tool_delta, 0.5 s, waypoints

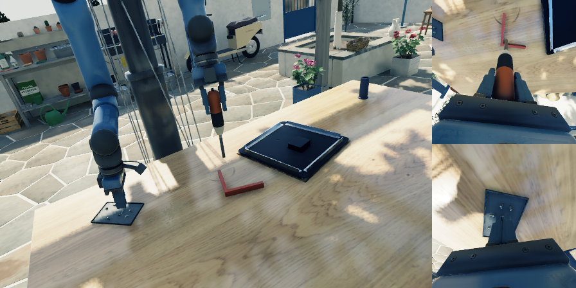R -395 535 656, -12 99 -1, 17 1 -99, 5. L -49 297 739, 4 95 -30, 99 -1 11, 39. Base. Camera 1342, -8 49 87, 99 16 0

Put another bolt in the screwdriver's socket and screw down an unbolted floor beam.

R469505505501477510505 L500500499500500500490 B500500500
